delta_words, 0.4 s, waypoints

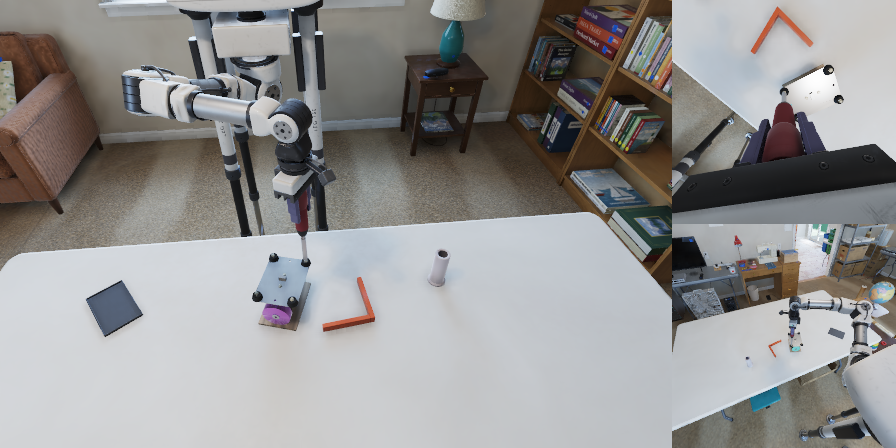R -85 578 654, 1 100 1, -43 1 -90, 37. Base. Camera 851, -1 69 73, 100 1 0

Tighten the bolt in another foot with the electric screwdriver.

R left 27 up 12 away 7 close 10 B500500500
